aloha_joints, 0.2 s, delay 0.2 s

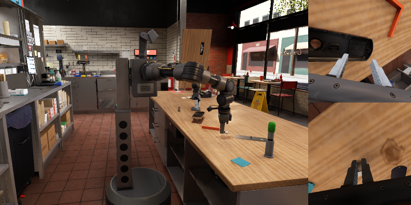R joints 99 68 -117 92 -64 10 136, 470 -509 851, 4 15 -99, 35 92 16, 11. L joints 93 17 -109 93 -50 14 -43, 512 28 874, -12 -40 -91, -49 -77 41, 55. Torso joints 714. Base. Camera -139 -1660 1272, 16 97 -19, 99 -16 0
[1.616, 0.305, -1.898, 1.624, -0.877, 0.245, -0.744, 0.50, 1.721, 1.180, -2.050, 1.612, -1.125, 0.166, 2.370, 0.10, 0.714, 0.000, 0.000, 0.000]

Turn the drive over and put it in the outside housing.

[1.533, 0.465, -1.832, 1.608, -0.728, 0.395, -0.863, 0.46, 1.713, 1.194, -2.039, 1.721, -0.940, 0.282, 1.912, 0.00, 0.713, 0.000, 0.000, 0.000]
